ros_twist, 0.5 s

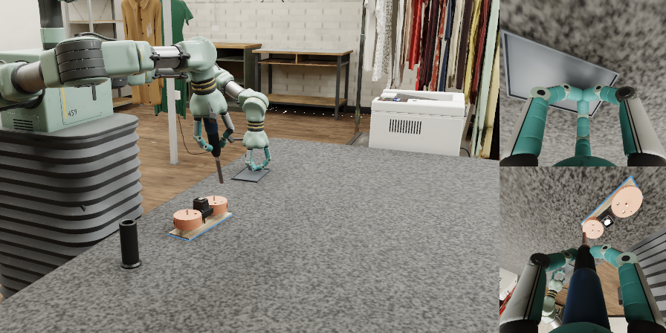R 517 23 233, 2 30 -95, -99 -10 -5, 22, tips 0 -16 146, 19 10 146, -16 10 146. L 432 495 9, -1 0 -100, -80 60 1, 0, tips 0 7 133, 6 -4 134, -7 -3 134. Base. Camera 1097 -1095 555, -38 88 -30, 92 40 0

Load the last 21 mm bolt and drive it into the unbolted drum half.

right_twist: {linear: {x: 0.000, y: 0.000, z: 0.000}, angular: {x: 0.00, y: 0.00, z: 0.00}}
right_gripper: {position: 0.007}
right_thumb: {thumb_x: 0.000, thumb_y: 0.000, thumb_z: 0.000}
right_index: {index_x: 0.000, index_y: 0.000, index_z: 0.000}
right_middle: {middle_x: 0.000, middle_y: 0.000, middle_z: 0.000}
left_twist: {linear: {x: 0.023, y: 0.012, z: 0.027}, angular: {x: 0.00, y: 0.00, z: 0.00}}
left_gripper: {position: 0.011}
left_thumb: {thumb_x: 0.000, thumb_y: 0.024, thumb_z: 0.006}
left_index: {index_x: 0.024, index_y: -0.013, index_z: 0.006}
left_middle: {middle_x: -0.025, middle_y: -0.014, middle_z: 0.006}
cmd_vel: {linear: {x: 0.000, y: 0.000}, angular: {z: 0.000}}
